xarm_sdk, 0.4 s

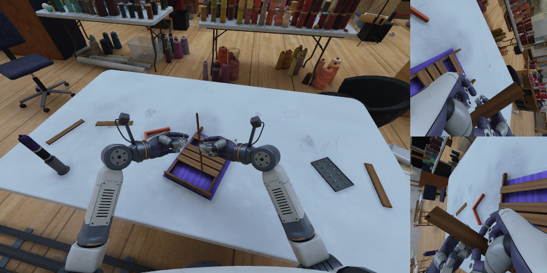R 488 6 223, 0 100 0, 82 0 -57, 14, tips 17 27 107, 17 67 107, 6 45 62, -10 43 56, -22 42 51. L 498 32 241, -1 -100 0, -82 0 57, 26, tips 16 -18 106, 16 -76 107, 6 -43 74, -10 -40 66, -21 -39 60. Base. Head -3 49. Camera 127 -4 683, 65 -3 -76, -5 -100 0
right.set_servo_cartesian([488.1, 5.6, 223.1, -90.3, -55.3, 0.2])
right.set_gripper_position(124)
right.move_thumb(16.8, 26.8, 106.5)
right.move_index(17.3, 67.0, 107.1)
right.move_middle(6.1, 44.7, 62.4)
right.move_ring(-10.0, 43.1, 56.1)
right.move_little(-22.1, 42.1, 50.8)
left.set_servo_cartesian([498.4, 32.1, 240.9, 89.9, -55.0, -0.2])
left.set_gripper_position(234)
left.move_thumb(16.5, -18.3, 106.3)
left.move_index(16.2, -76.0, 107.3)
left.move_middle(6.2, -43.5, 73.9)
left.move_ring(-9.9, -40.0, 65.7)
left.move_little(-21.0, -39.0, 59.6)
base.move(0.0, 0.0, 0.0)
head.move(-2.7, 49.4)

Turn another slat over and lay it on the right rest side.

right.set_servo_cartesian([488.2, 5.4, 223.1, -90.3, -55.2, 0.2])
right.set_gripper_position(0)
right.move_thumb(17.7, 35.3, 103.7)
right.move_index(19.0, 58.4, 103.2)
right.move_middle(6.1, 44.7, 62.3)
right.move_ring(-10.1, 42.6, 56.4)
right.move_little(-21.7, 41.7, 51.3)
left.set_servo_cartesian([498.1, 23.1, 239.1, 88.2, -55.0, 1.7])
left.move_thumb(15.9, -17.7, 106.6)
left.move_index(15.8, -76.5, 107.5)
left.move_middle(6.2, -43.5, 74.0)
left.move_ring(-9.9, -40.0, 65.8)
left.move_little(-20.8, -39.0, 59.7)
base.move(0.0, -0.2, 0.0)
